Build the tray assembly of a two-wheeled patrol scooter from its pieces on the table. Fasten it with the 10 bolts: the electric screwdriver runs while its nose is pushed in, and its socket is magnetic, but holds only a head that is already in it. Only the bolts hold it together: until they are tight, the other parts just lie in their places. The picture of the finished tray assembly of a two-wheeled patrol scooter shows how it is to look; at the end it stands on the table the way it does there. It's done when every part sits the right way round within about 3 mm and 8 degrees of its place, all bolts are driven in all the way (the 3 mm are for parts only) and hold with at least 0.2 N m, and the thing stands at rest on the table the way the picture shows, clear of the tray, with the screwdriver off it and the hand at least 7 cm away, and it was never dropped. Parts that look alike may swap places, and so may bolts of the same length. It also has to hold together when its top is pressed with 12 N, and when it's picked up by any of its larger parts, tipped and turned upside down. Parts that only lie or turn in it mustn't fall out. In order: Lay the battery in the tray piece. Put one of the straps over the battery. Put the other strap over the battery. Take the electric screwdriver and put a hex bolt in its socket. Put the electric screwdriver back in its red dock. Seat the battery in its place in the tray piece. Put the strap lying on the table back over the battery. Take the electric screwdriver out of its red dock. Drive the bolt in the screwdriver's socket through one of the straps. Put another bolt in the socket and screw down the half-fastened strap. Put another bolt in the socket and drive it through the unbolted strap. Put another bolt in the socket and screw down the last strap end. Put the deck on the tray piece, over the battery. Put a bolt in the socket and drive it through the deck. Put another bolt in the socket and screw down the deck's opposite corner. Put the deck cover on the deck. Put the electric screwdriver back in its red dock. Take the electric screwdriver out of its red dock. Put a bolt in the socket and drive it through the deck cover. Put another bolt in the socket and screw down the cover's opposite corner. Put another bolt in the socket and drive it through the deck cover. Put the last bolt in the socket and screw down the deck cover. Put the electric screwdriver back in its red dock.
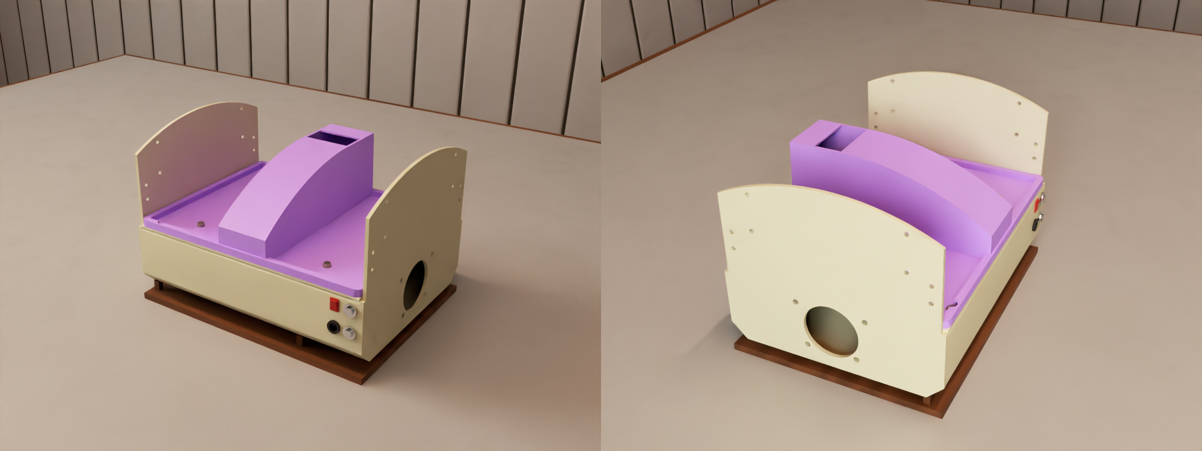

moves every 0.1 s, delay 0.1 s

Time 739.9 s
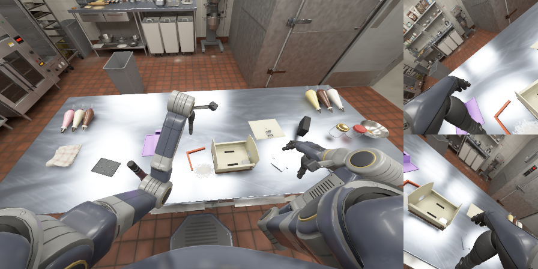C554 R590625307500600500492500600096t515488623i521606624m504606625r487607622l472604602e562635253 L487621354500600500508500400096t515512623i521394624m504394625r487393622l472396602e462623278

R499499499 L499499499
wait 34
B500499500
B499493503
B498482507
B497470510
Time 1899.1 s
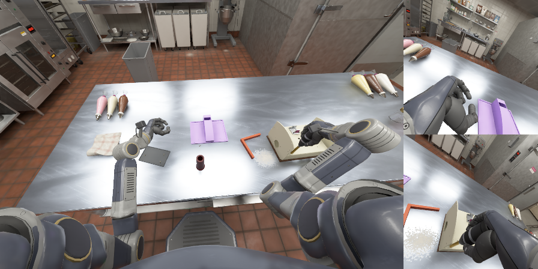C554 R612622330502600505526495597026t514527623i524568625m507569625r490543556l478542551e567630273 L460630355575550543550500413004t518467607i518440608m507457574r490460566l479461559e444636238

hold
hold
hold
hold
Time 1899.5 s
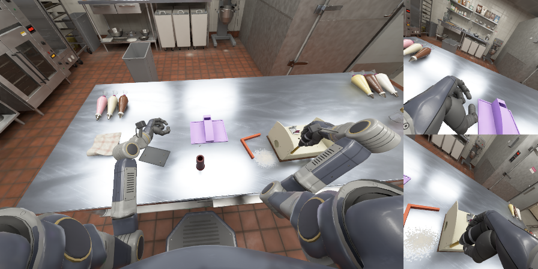C554 R612622330502600505526495597026t514527623i524568625m507569625r490543556l478542551e567630273 L460630355575550543550500413004t518467607i518440608m507457574r490460566l479461559e444636238

hold
hold
hold
hold
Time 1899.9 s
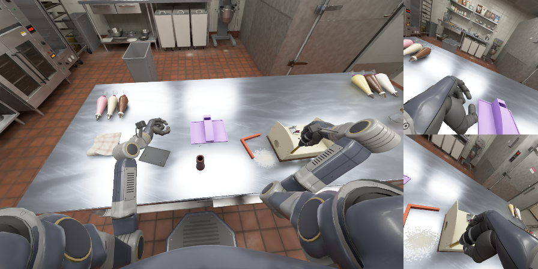C554 R612622330502600505526495597026t514527623i524568625m507569625r490543556l478542551e567630273 L460630355575550543550500413004t518467607i518440608m507457574r490460566l479461559e444636238

hold
hold
Rt505529489
hold
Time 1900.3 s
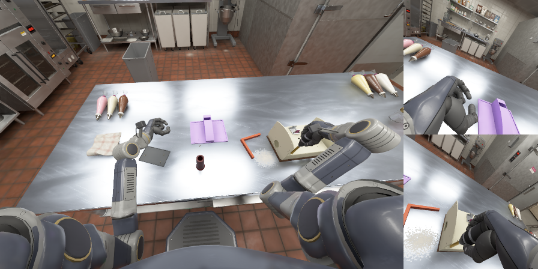C554 R612622330502600505526495597026t514527624i524568625m507569625r490543556l478542551e567630273 L460630355575550543550500413004t518467607i518440608m507457574r490460566l479461559e444636238

R500504499
R500506499
R500507499
R500507499t504529489
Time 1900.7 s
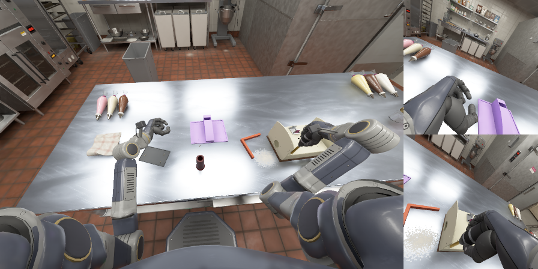C554 R612622330502600505526495597026t515527624i524568625m507569625r490543556l478542551e567630273 L460630355575550543550500413004t518467607i518440608m507457574r490460566l479461559e444636238

hold
R500507499
hold
hold
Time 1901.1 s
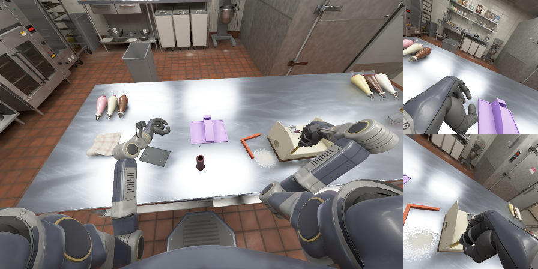C554 R612622330502600505526495597026t514527624i524568624m507569625r490543556l478542551e567630273 L460631355575550543550500413004t518467607i518440608m507457574r490460566l479461559e444636238

hold
R500506498
hold
hold
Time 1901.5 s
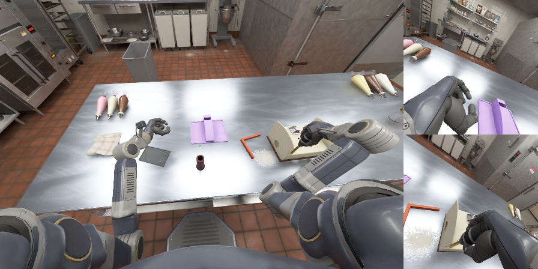C554 R612622330502600505526495597026t514527624i524568624m507569625r490543556l478542551e567630273 L460631355575550543550500413004t518467607i518440608m507457574r490460566l479461559e444636238

hold
R500507499
hold
hold
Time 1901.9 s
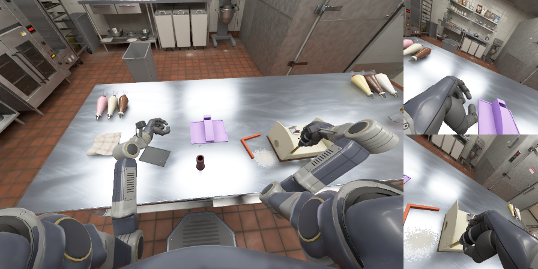C554 R612622330502600505526495597026t514527624i524568624m507569625r490543556l478542551e567630273 L460630355575550543550500413004t518467607i518440608m507457574r490460566l479461559e444636238

hold
hold
hold
hold
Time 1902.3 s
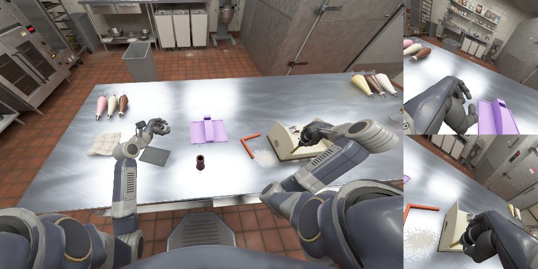C554 R612622330502600505526495597026t514527624i524568624m507569625r490543556l478542551e567630273 L460630355575550543550500413004t518467607i518440608m507457574r490460566l479461559e444636238

hold
hold
hold
hold
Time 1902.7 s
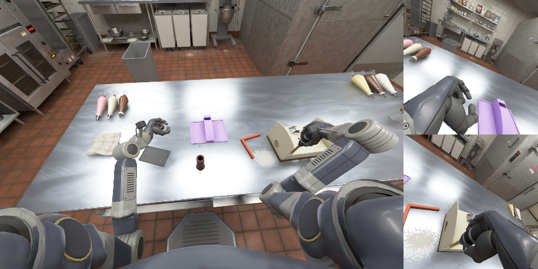C554 R612622330502600505526495597026t514527624i524568624m507569625r490543556l478542551e567630273 L460630355575550543550500413004t518467607i518440608m507457574r490460566l479461559e444636238

hold
hold
hold
hold
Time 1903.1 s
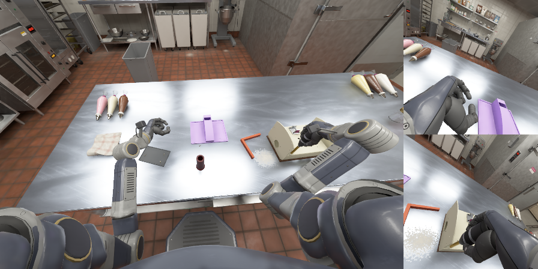C554 R612622330502600505526495597026t514527624i524568624m507569625r490543556l478542551e567630273 L460630355575550543550500413004t518467607i518440608m507457574r490460566l479461559e444636238

hold
hold
hold
hold
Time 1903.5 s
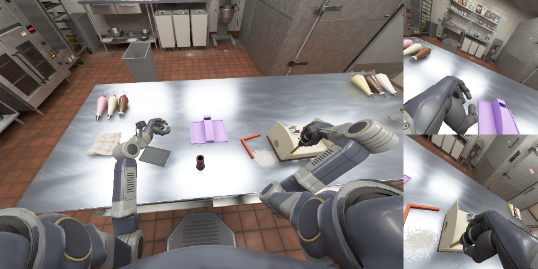C554 R612622330502600505526495597026t514527624i524568624m507569625r490543556l478542551e567630273 L460630355575550543550500413004t518467607i518440608m507457574r490460566l479461559e444636238

R500506498
hold
R500505499
hold
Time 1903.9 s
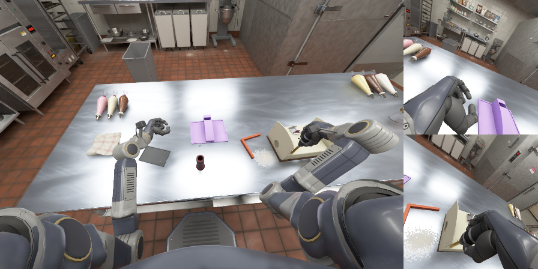C554 R612622330502600505526495597026t514527624i524568624m507569625r490543556l478542551e567630273 L460630355575550543550500413004t518467607i518440608m507457574r490460566l479461559e444636238

hold
hold
hold
hold
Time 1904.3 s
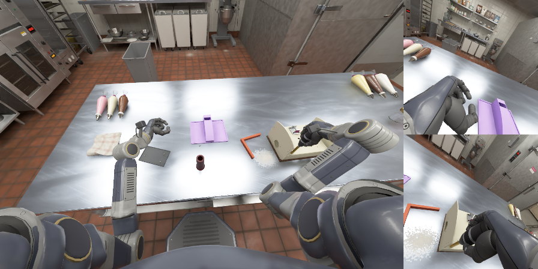C554 R612622330502600505526495597026t514527624i524568624m507569625r490543556l478542551e567630273 L460630355575550543550500413004t518467607i518440608m507457574r490460566l479461559e444636238

hold
hold
hold
hold
